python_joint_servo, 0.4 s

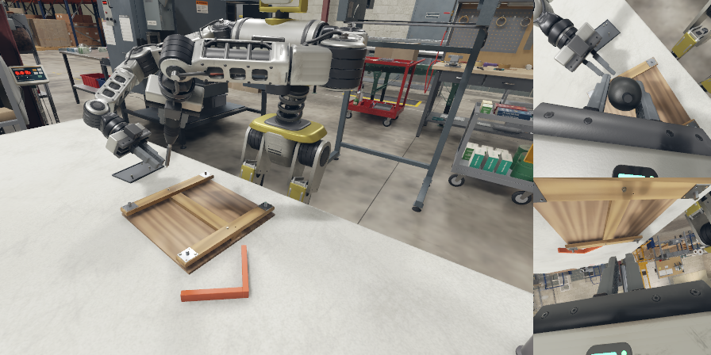R joints 69 42 -92 71 141 -68 81, 457 -118 135, -26 80 -55, -96 -29 2, 13. L joints 87 22 -88 78 126 -71 -90, 448 -35 270, -31 -61 -73, -71 66 -25, 36. Torso joints 443. Base. Camera 857 522 481, -73 -49 -48, -58 82 4
right.servo_j([1.205, 0.730, -1.605, 1.238, 2.465, -1.192, 1.412])
right.gripper.move(0.013)
left.servo_j([1.520, 0.390, -1.538, 1.360, 2.203, -1.241, -1.563])
left.gripper.move(0.036)
torso.move(0.443)
base.move(0.000, 0.000, 0.000)

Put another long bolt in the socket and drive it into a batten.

right.servo_j([1.218, 0.808, -1.576, 1.321, 2.258, -1.195, 1.029])
left.servo_j([1.556, 0.362, -1.602, 1.489, 2.147, -1.172, -1.406])
left.gripper.move(0.026)
torso.move(0.444)
